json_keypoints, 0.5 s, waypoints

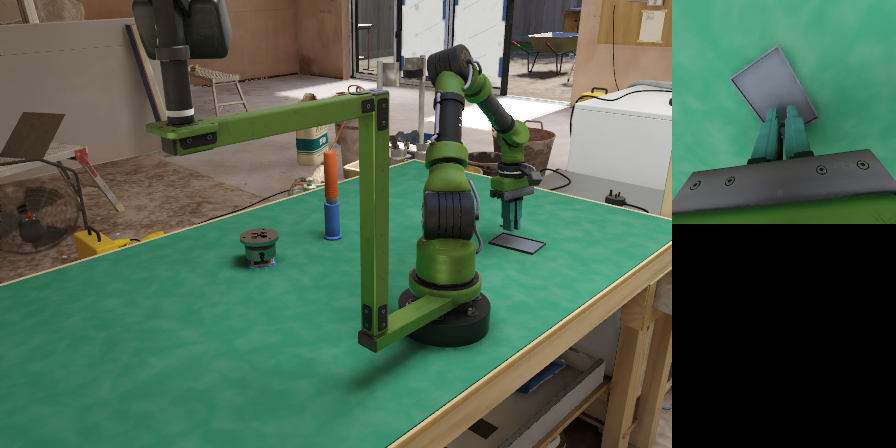R 119 -415 49, -9 2 -100, 24 97 0, 11. Camera -605 806 596, 69 -62 -37, -68 -74 -3
{"arm": {"points": [129.8, -417.2, 168.2, 115.7, -429.5, 48.6, 122.8, -399.8, 48.7]}}

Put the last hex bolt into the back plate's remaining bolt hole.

{"arm": {"points": [233.5, -266.2, 182.6, 222.8, -269.7, 62.7, 237.3, -255.9, 62.7]}}
